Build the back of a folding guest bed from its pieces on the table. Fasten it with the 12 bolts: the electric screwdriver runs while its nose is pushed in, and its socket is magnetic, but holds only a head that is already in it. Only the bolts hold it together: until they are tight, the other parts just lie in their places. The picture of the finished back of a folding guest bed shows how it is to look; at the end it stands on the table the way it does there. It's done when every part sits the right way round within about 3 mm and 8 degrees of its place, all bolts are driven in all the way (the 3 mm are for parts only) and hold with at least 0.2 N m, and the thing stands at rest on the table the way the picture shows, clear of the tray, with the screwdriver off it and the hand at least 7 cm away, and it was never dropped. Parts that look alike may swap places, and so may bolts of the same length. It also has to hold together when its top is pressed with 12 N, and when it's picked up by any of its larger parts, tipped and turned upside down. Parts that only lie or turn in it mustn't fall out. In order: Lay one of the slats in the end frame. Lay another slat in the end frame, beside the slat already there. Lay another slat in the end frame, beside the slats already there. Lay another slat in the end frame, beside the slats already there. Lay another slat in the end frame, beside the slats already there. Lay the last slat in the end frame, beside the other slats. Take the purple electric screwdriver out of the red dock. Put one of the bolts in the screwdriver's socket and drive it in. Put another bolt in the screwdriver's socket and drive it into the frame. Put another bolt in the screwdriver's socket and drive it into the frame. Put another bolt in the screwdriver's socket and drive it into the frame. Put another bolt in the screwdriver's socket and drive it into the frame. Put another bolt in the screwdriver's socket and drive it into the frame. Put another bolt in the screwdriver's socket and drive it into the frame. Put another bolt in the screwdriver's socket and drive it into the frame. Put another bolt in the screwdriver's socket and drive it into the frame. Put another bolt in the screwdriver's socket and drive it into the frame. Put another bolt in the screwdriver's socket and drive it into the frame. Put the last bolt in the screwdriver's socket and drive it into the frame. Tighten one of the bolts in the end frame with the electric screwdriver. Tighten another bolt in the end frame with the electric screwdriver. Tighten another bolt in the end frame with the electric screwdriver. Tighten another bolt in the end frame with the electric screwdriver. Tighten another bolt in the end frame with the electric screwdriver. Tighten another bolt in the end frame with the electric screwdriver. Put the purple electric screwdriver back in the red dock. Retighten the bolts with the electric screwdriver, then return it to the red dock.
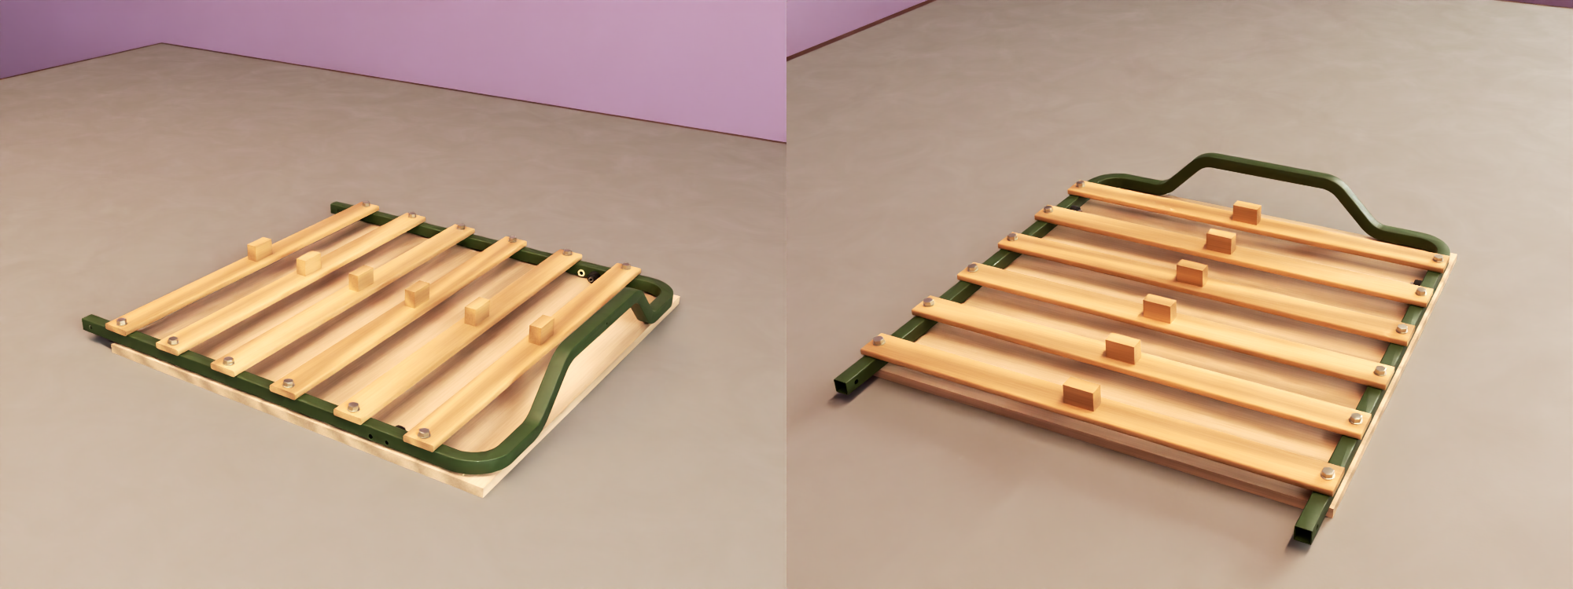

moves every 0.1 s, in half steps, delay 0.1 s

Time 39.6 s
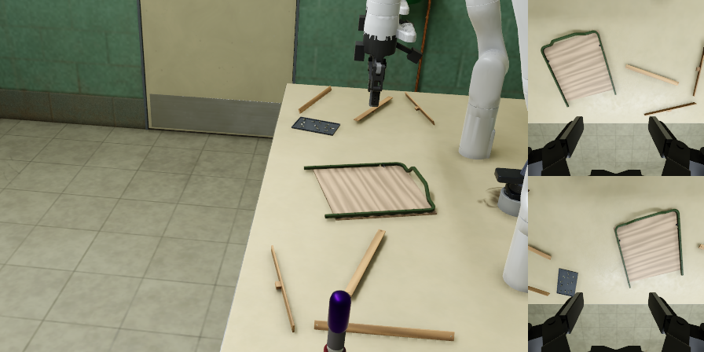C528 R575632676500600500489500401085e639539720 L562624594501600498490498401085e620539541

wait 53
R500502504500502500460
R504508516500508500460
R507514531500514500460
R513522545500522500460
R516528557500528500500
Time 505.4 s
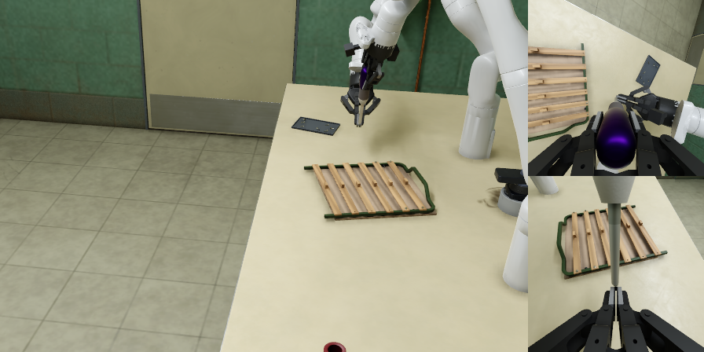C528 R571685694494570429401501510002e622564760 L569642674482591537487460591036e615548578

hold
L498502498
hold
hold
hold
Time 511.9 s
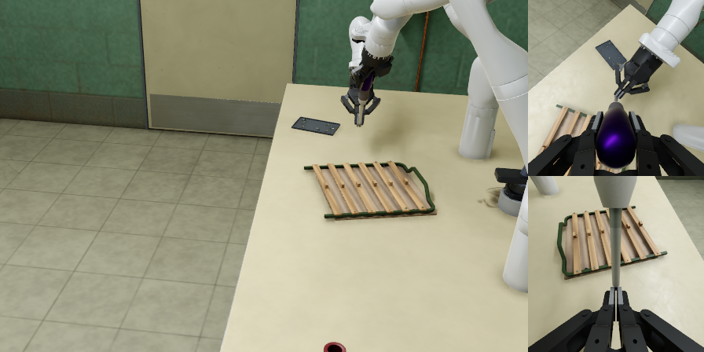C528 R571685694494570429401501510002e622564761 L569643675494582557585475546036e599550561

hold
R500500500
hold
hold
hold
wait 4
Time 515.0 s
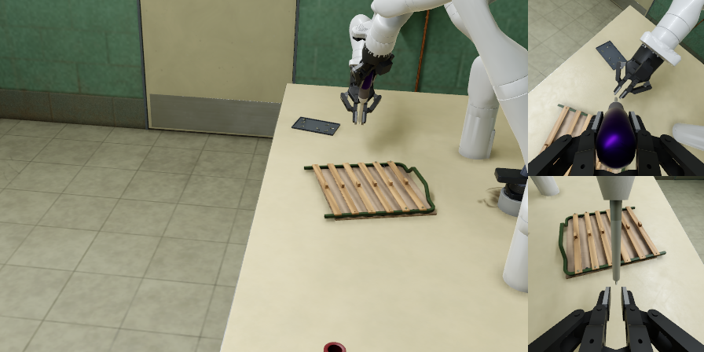C528 R571683696493570429401501511015e624562760 L569640674493582557585475546036e600549559

R497488525502518484500 L509494433490500501500
R494498519502526478500 L515508414488500501500
R491502511502528478500 L518520402484500500500
R493504513504528477500 L520522401484500500500e534480460
R493506513503530475500 L522520403482500502500
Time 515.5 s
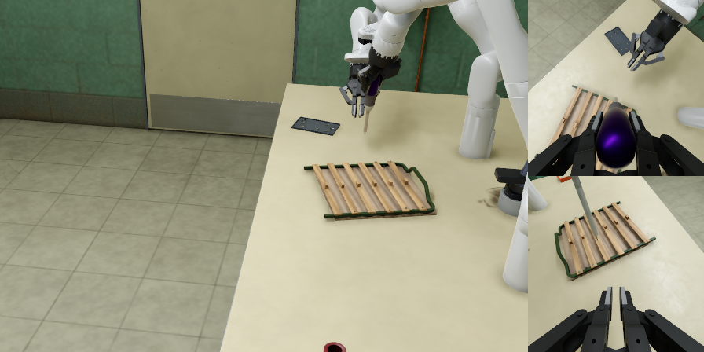C528 R570680702491572431406516530010e625559756 L572640655493587549585480548036e609543550

R493504513503530475500 L521520401482500502500
R493504513504528477500 L521518401482500502500
R493506513504528477500 L521520397482500500500
R493506513503530475500 L523522401482500500500
R491504513503530475500 L522522405482500502500
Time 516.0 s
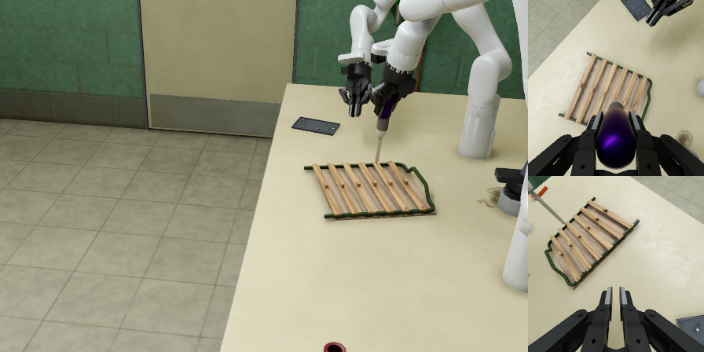C528 R568682706489576436423535554010e623556750 L577645628491593535585489551036e622538540

R493504513504528477500 L520522409482500502500
R495506513504528477500 L517522416484500502500
R495506513506530477500 L511528438488500499500
R495506513503528475500 L508536463
R493504513503528475500 L504536481496500500500
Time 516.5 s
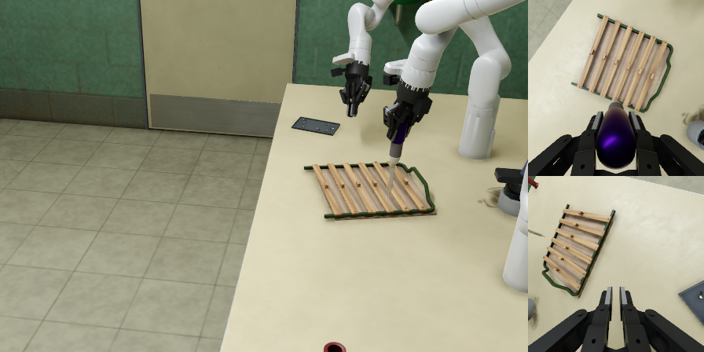C528 R566684710490580441450547573010e621554744 L582652606490597521586498552036e634535537

R493504513503530475500 L503528492
R493504511504530477500 L502514498
R493504513504528479500
R493504513504530479500
R493504513504530477500
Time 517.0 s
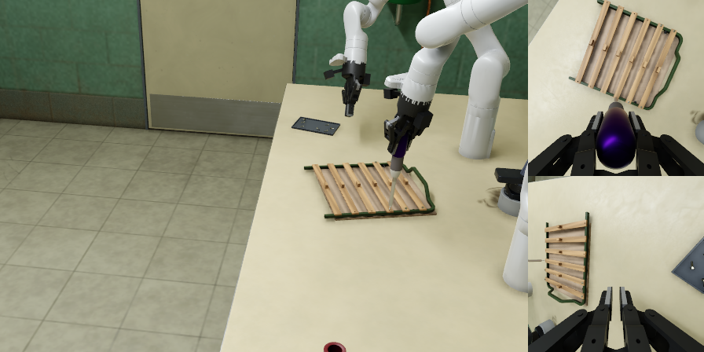C528 R565685714492584446483552584010e617554739 L583659603490597520586499552036e631536538

R493504513504530479500
R495506513504532481500
R493506513504534481500
R493504513504532481500
R493504513504532483500
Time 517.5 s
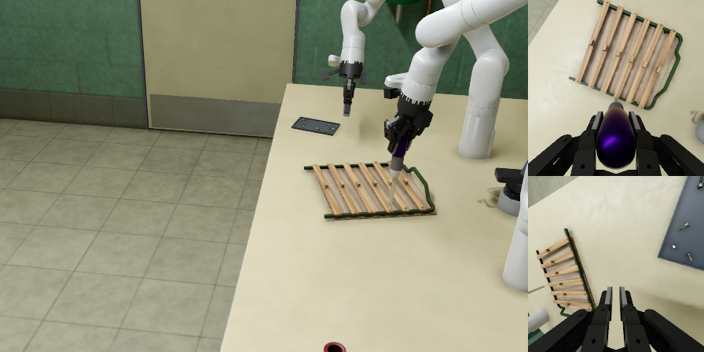C528 R563687717493587451519550585010e614554734 L583659603489597520586499552036e631536538

R496506515504534485500
R493504513504534485500
R493504513504534485500
R491504513504534485500
R494506515504534485500
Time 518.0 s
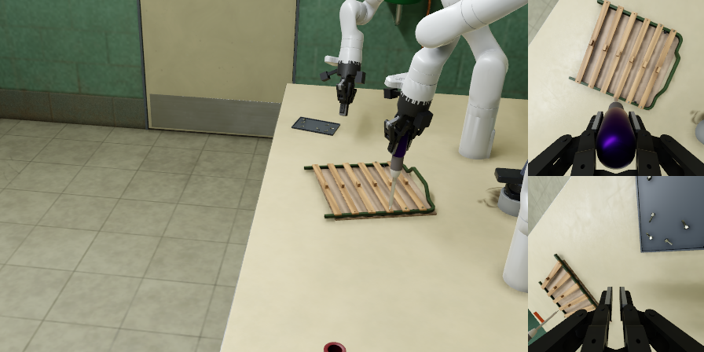C528 R562688721491590456551542575010e612554729 L583659603489597520586499552036e631536538

R493506513504534485500
R496506515504534483500
R493506513504534483500
R493508513504534485500
R493506513504534485500
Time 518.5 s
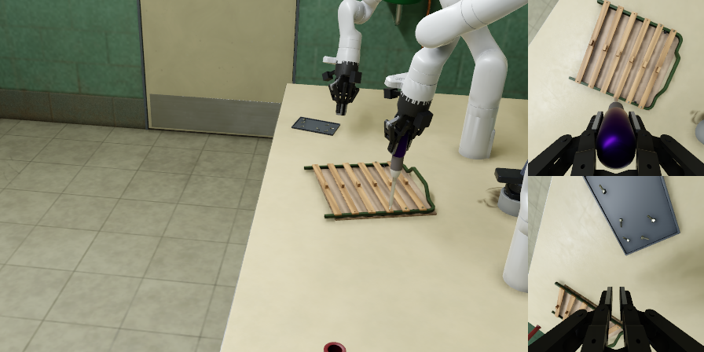C528 R561689725491592462578530555010e609554725 L583659603490597520586499552036e631536538

R493504513504534485500e483506472
R493502511504532485500
R493504511504534485500
R493506513504534485500
R495506511504534485500
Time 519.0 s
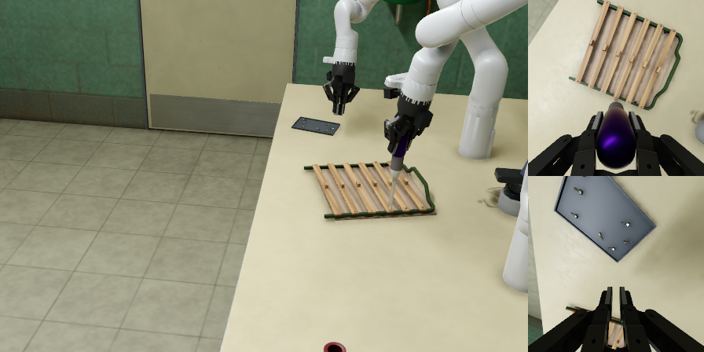C528 R559690728493595469595516528010e606556718 L583659603490597520586499552036e631536538

R493504513505534487500
R493502513505536489500
R493504513505536489500
R493506513503536490500
R494506515503536492500
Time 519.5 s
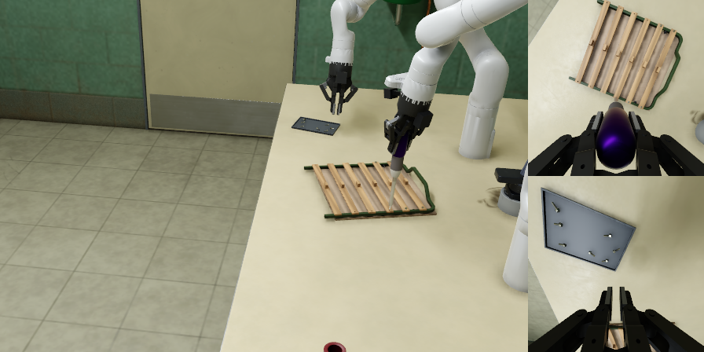C528 R558691731494596474600505496010e602557713 L583659603490597520586499552036e631536538

R494506515505536493500
R493504511505536493500
R495504513505536493500
R496502515506536495500
R493504513506536495500
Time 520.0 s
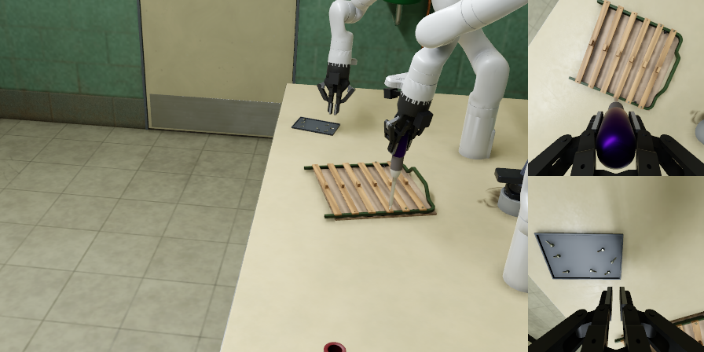C528 R556693735493598480593499462010e599559709 L583659603490597520586499552036e631536538

R493504513506536495500
R493506511505536493500
R493506513505538493500
R493506511506538495500
R493502513506536495500
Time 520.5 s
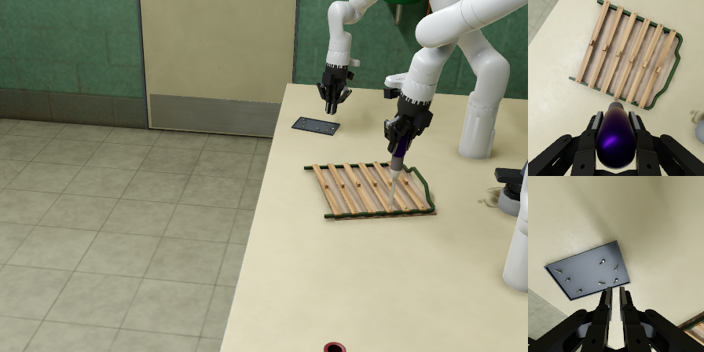C528 R554694738493599487574497433010e597561703 L583659603490597520586499552036e631536538

R494504515505536493500
R494504515505536493500
R495504513504536496500
R495506513504536496500
R496506515505536493500
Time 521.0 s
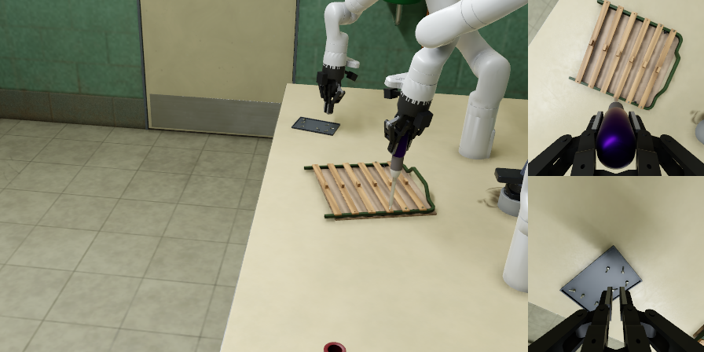C528 R553695742495600494546497412010e593565697 L583659603490597520586499552036e631536538

R493504511505536493500
R493506513506536495500
R495518509504530496500
R495530507504520498500
R498534504502510498500
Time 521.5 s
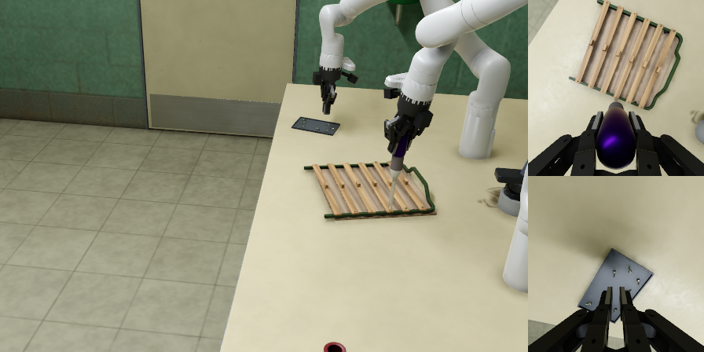C528 R551696745498600499518500402010e588571692 L583659603489597520586499552036e631536538

R498530502500504500500
R500518502
R502508500
hold
hold
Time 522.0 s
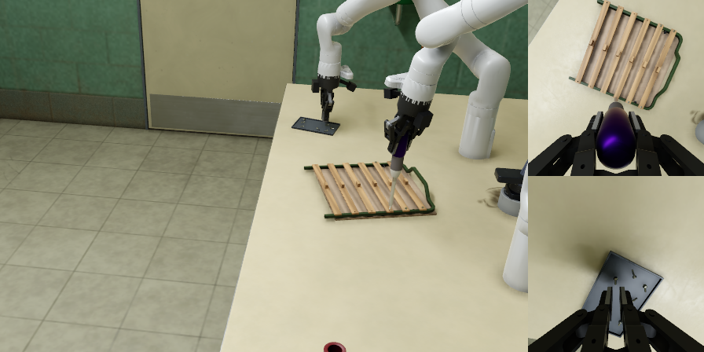C528 R551704745499600500510500401010e584575692 L583659603489597520586499552036e632536538

hold
hold
hold
hold
hold
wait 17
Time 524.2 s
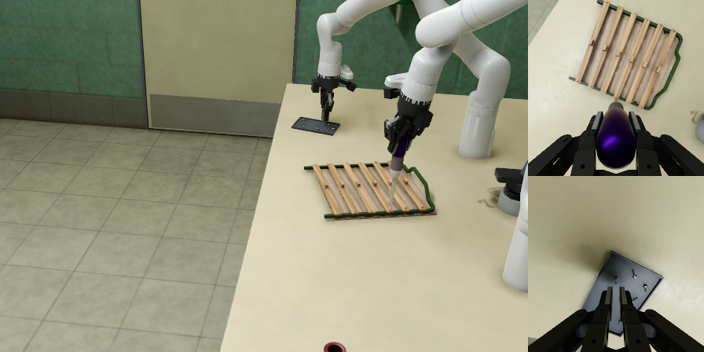C528 R551703745499600500511500401010e585575692 L583659603489597520586499552036e631536538

hold
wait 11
R500508500 L500500502
R500518500 L500502502
R500520500 L500504500
R498514500 L500502500
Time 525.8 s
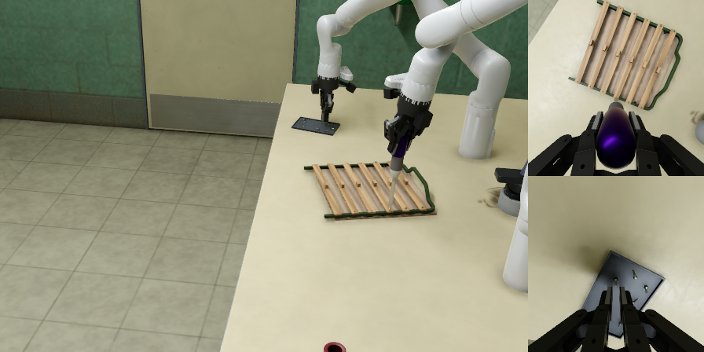C528 R551705745499600500511500401010e584576693 L583659604489597520586499552036e631536538

R500510500 L500502500
R502512500
R500510500 L500500500
R500508500e493512493
R500504500
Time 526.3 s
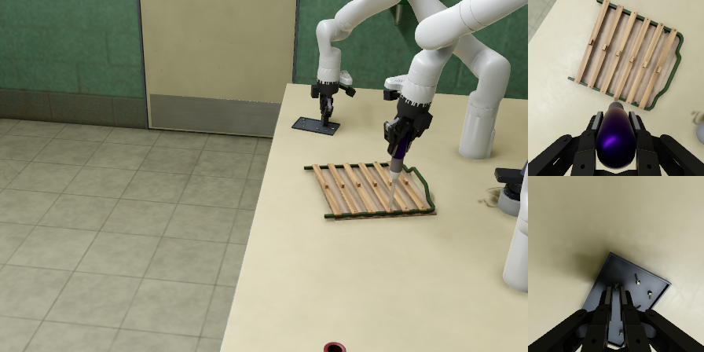C528 R551709745499600500511500401010e582578693 L583660604489597520586499552036e630536538

R500504498500500500490 L502498500
L500498502
hold
L496498500
L498500496
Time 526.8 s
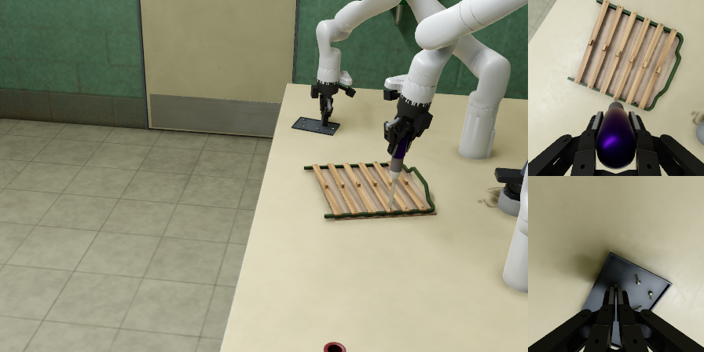C528 R550709745499600500510500401002e582579692 L583660604489597520586499552036e630536538

L500500496
L504500496
L506498499
L504500502
hold
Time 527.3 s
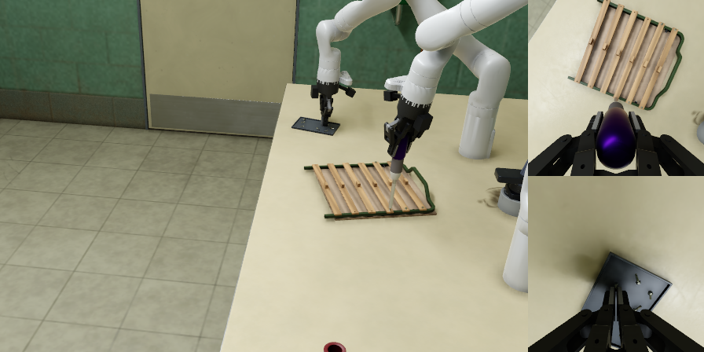C528 R550709745499600500510501401002e582579692 L583660603489597520586499552036e631536538

L498500500
L498500500
hold
hold
L500498500
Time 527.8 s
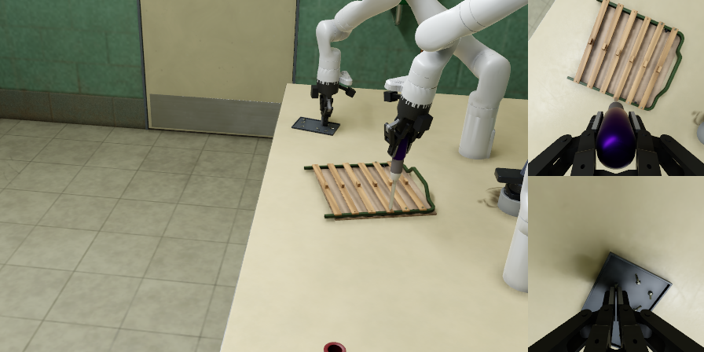C528 R550709745499600500510501401002e582579692 L583661603489597520586499552036e630536538

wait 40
R500498500
R502484500 L500500502
R502466500500498500500
R500450498500494500500 L500500502
R501454494498486502500 L498500500
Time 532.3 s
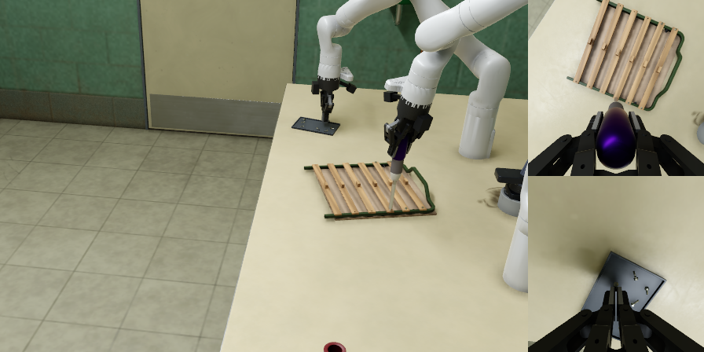C528 R551704745499600500511500401002e583577692 L583661604490598520586499552036e630536538

R503464492496476504500 L500502500
R505480489494470505500
R507490487494466505500
R507496487493464507500
R506498485493464507500
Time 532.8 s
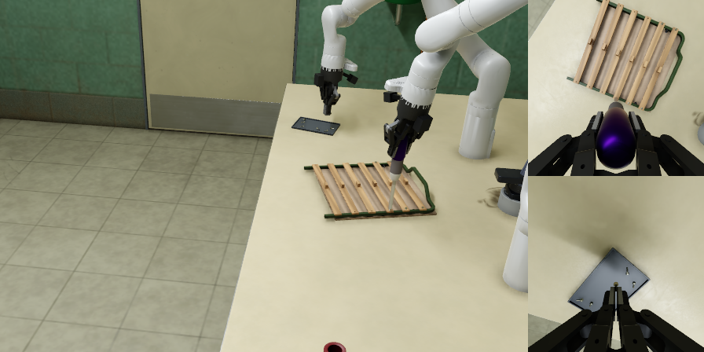C528 R552697743495600496536498407002e590569695 L583661604489597520586499552036e629536538

R506496485495464507500
R506496483495464507500
R506498485495464507500
R506498485493464507500
R506498483493464507500
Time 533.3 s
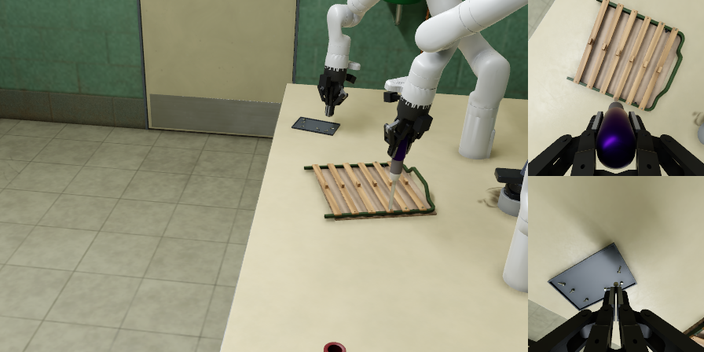C528 R554697739492599488566496425002e594564702 L583661604489597520586499552036e629536538

R504496485495464509500
R504496485495464507500
R507496487493464507500
R504494485493464507500
R506496485493464507500
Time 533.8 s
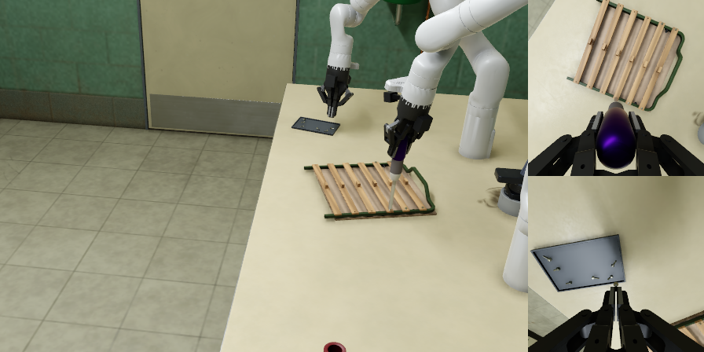C528 R555696735491597479588497452002e597561709 L583661604489597520586499552036e630536538

R506496485495464507500
R507498487495464507500
R506496485495464507500
R506496485493464509500
R506496485493466511500
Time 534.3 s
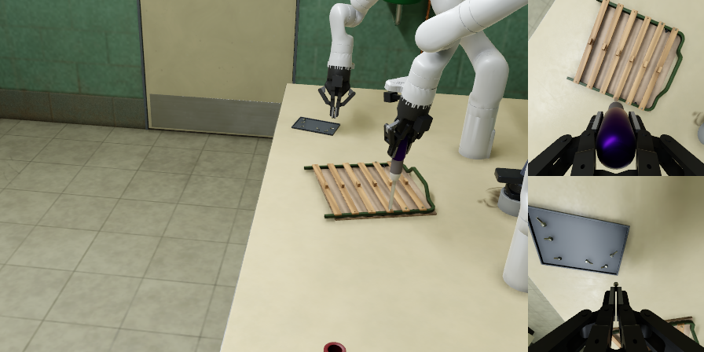C528 R557695731494596471599502484002e599560714 L583661604489597520586499552036e630536538

R507498487495466511500
R506498485495466513500
R506496485496466515500
R506494485496466515500
R506494485496466517500
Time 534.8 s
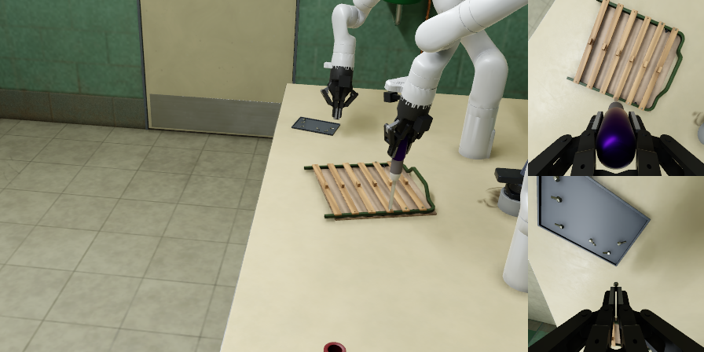C528 R558694727493593465598514516002e602559720 L583661604489597520586499552036e630536538

R506496485494468517500
R506498485494468517500
R506498485496468517500
R506496483496468519500
R504496485494468519500
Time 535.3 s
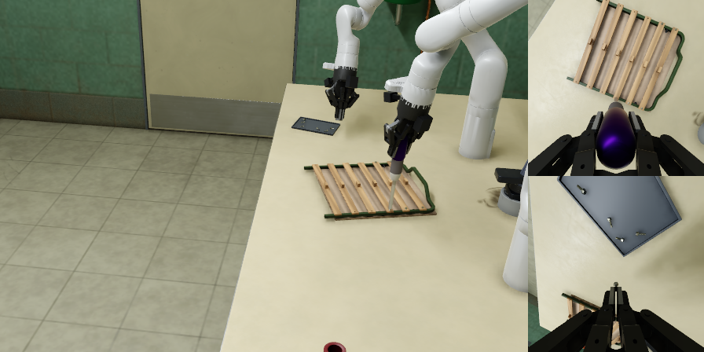C528 R560693723490590458585529544002e606557726 L583661604489597520586499552036e630536538

R506498485494468519500
R507498487494468517500
R506496485494468519500
R505496487494468519500
R506498485494468517500
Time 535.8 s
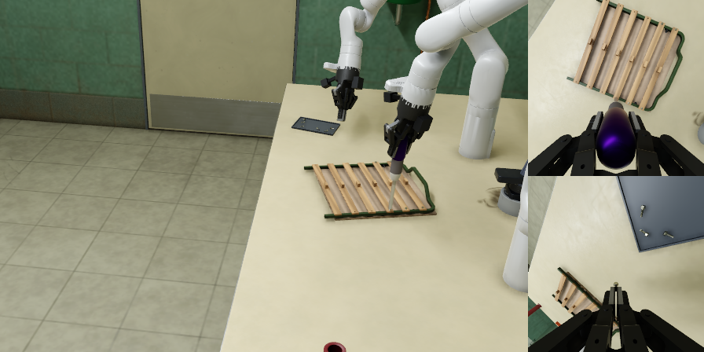C528 R561692719489586451561545565002e609557733 L583661604489597520586499552036e630536538

R506498485496468517500
R506498485496468519500
R506498485496468519500e502506516
R507498487494468519500
R505496487494468519500
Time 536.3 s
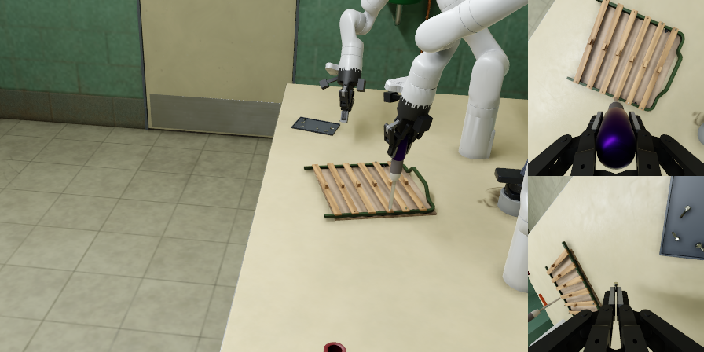C528 R562692715491583445534555576002e610558738 L583661604489597520586499552036e630536538

R507494489494470521500
R506494485496470521500
R507496487496472523500
R504496485496472523500
R507498487497472525500
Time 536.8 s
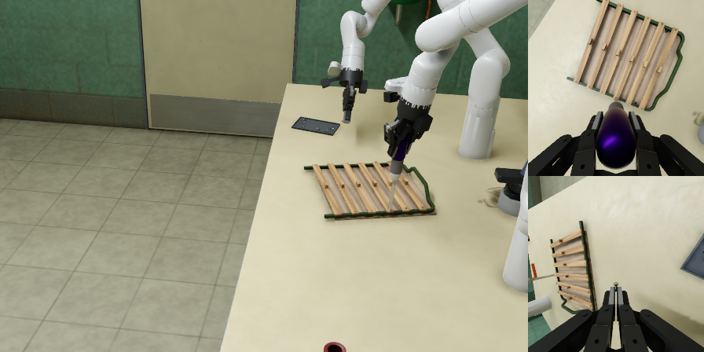C528 R564690711492579439500561579002e612560744 L583661604489597520586499552036e630536538

R508496485497472525500
R508496485495474527500
R506496485495474527500
R506498485495474527500
R507496487495476527500
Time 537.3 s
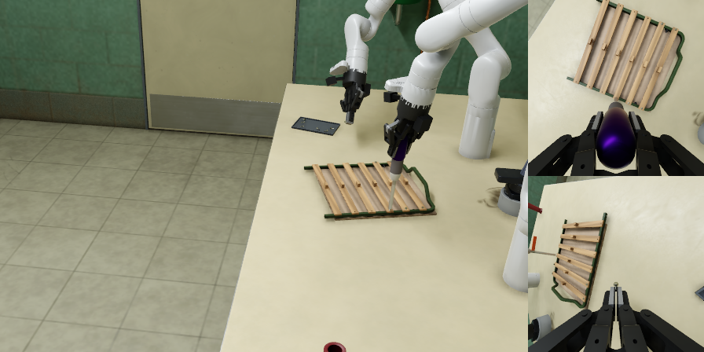C528 R565689707489574434462559571002e615561750 L583661604489597520586499552036e630536538

R507496487495476527500
R505496487497476528500
R506496485497476526500
R506496485495476527500
R506496485495474527500
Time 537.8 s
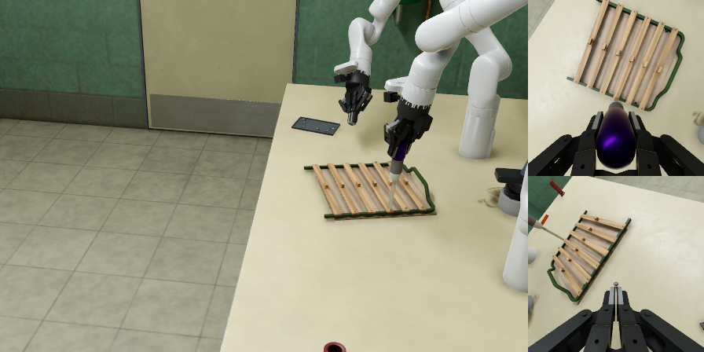C528 R567688703487569428433548557002e619564758 L583661604489597520586499552036e630536538

R506496485495474529500
R506496483495474527500
R506498485497476526500
R504498485497476526500e502516520
R506496485495476527500
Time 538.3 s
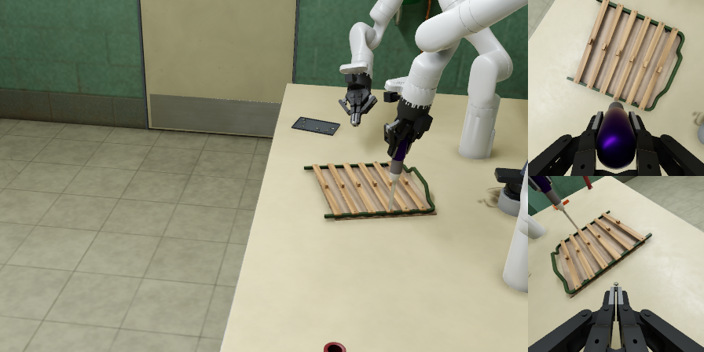C528 R568686698488563423412529537002e621569766 L583661604489597520586499552036e630536538

R506496485495474527500
R507496487497476526500
R505496487497478525500
R505496489496482521500
R503498494498486514500
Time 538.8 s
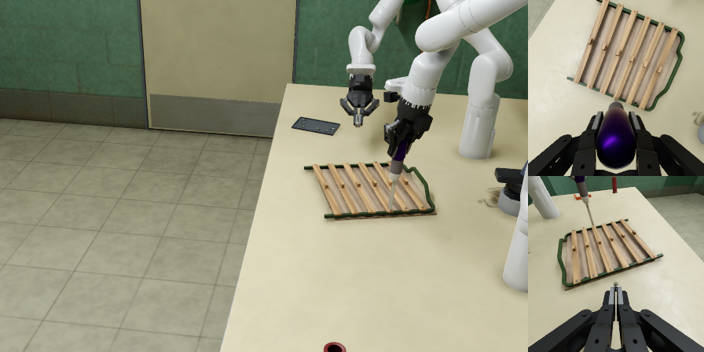C528 R570685694491557418401507515002e622574772 L583661604489597520586499552036e630536538

R502498498499492508500
hold
hold
R500500498500500500500
hold
hold
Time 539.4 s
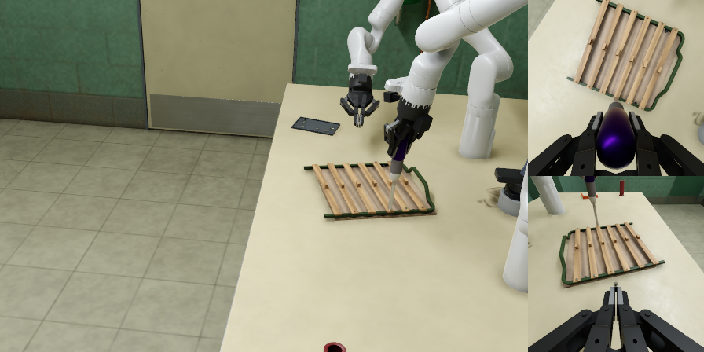C528 R570685694492556418401502511002e622575774 L583661604489597520586499552036e630536538

hold
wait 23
L496500498
L492502499
L494502501
L500502504
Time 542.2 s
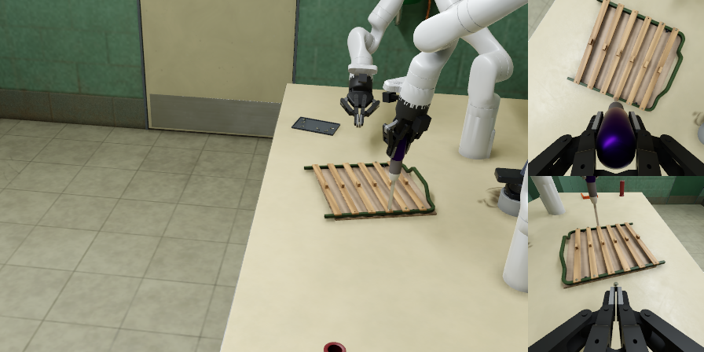C528 R570685694492556418401502511002e622575774 L582661604490598520586498552036e629537538

L502502502
L500500496
hold
L498500502
L500500504
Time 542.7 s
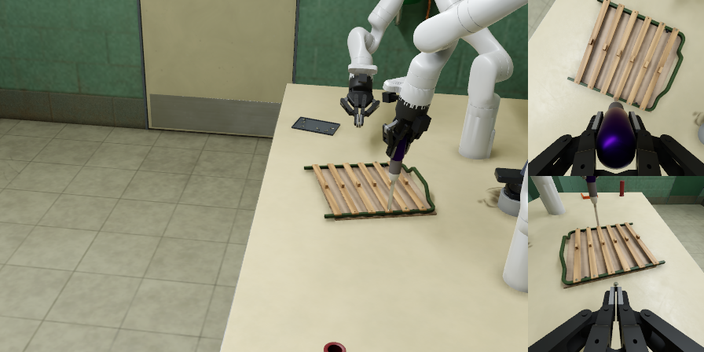C528 R570685694492556418401502511002e622575774 L582661603490597520586498552036e629536538

L504500500
hold
L500500500
hold
hold
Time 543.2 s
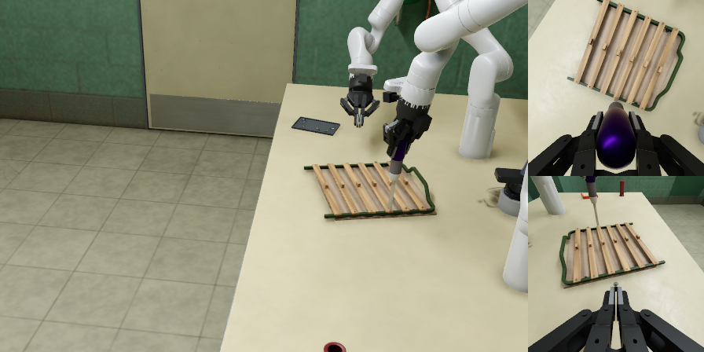C528 R570685694492556418401502511002e622575774 L583661604490598520586499552036e629536538

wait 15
L498500498
hold
hold
L500500504
hold
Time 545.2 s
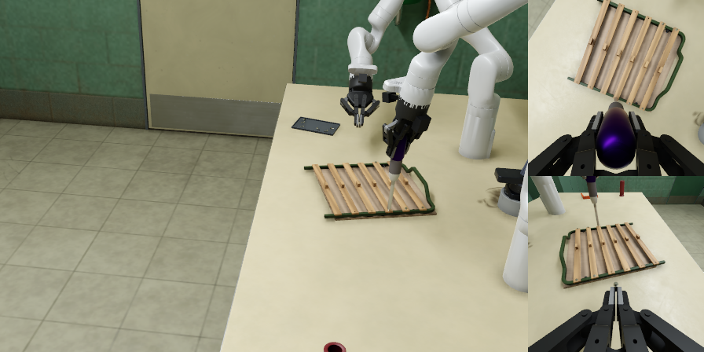C528 R570685694492556418401502511002e622575774 L582661603490598520586499552036e629537538

L502500498
L501500494
L498502498
L496502502
L502500502
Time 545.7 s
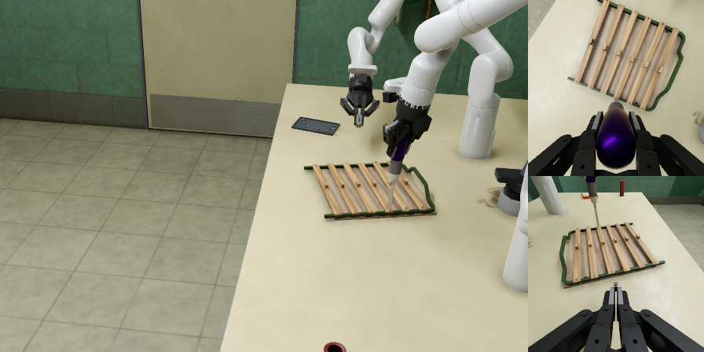C528 R570685694492556418401502511002e622575774 L582661603489597520586499552036e629536538

L506500499
L502500500
hold
hold
hold
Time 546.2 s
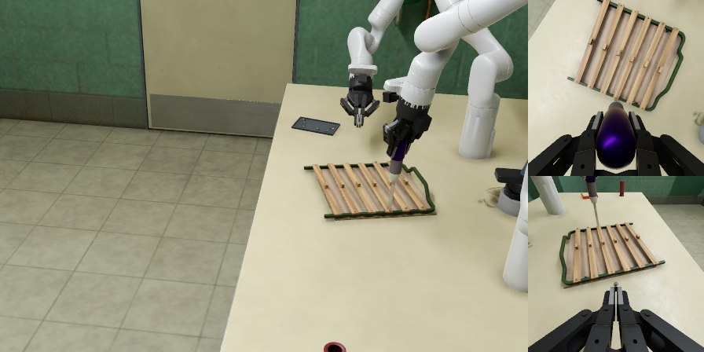C528 R570685694492556418401502511002e622575774 L583661604489597520586499552036e629536538

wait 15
L498496500
L498494500
hold
L498498502
hold
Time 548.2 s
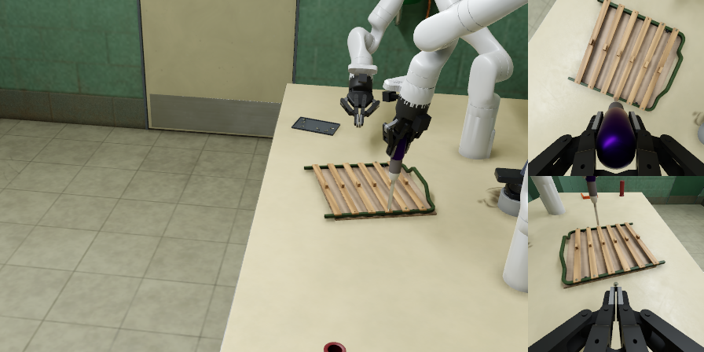C528 R570685694492556418401502511002e622575774 L582661604490597520586499552036e629536538

L500502500
hold
L502502500
hold
hold
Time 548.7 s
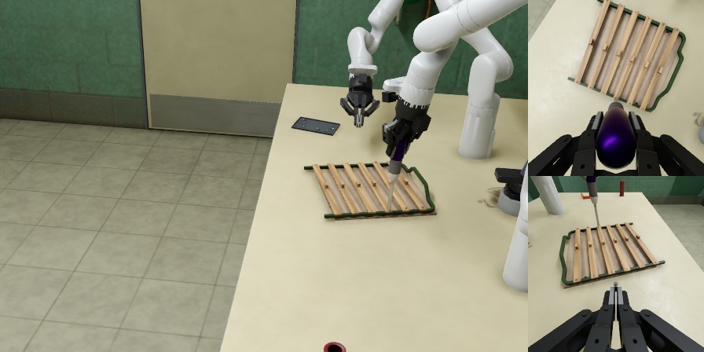C528 R570685694492556418401502511002e622575774 L582661604489598520586499552036e629537538

hold
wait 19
L502502500
L506502501
L506502499
L500502498
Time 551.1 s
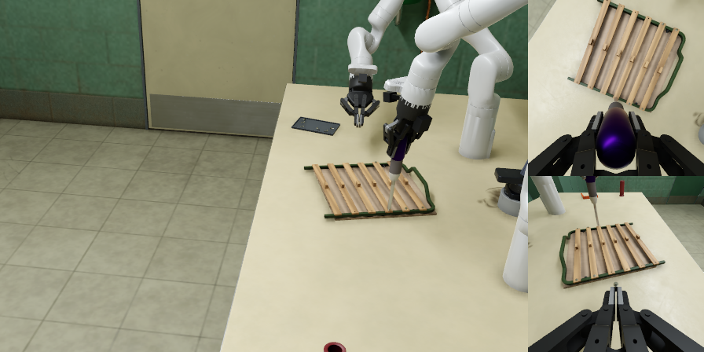C528 R570685694492556418401502511002e622575774 L583661604489597520586499552036e629536538

hold
L500500502
hold
L504500500
L500500498
